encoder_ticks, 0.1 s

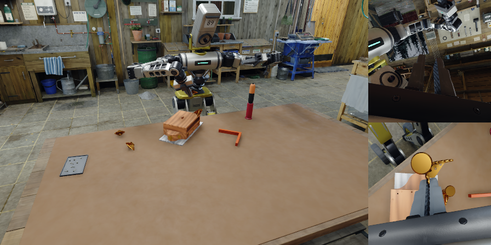R joints 85 61 -76 111 -58 87 -105, 354 -169 957, -26 48 -84, 44 83 34, 4. L joints 66 76 -51 109 -12 71 80, 349 179 1128, -15 -98 -9, 85 -18 49, 15. Torso joints 338. Base. Camera 1609 -569 1407, -86 25 -44, 28 96 0
3018,2743,1180,3315,1385,3037,853,4,2800,2916,1463,3286,1911,2852,2954,15,338,0,0,2048

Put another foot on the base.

3030,2781,1139,3330,1318,3090,946,0,2797,2917,1462,3286,1912,2851,2950,15,339,0,0,2048
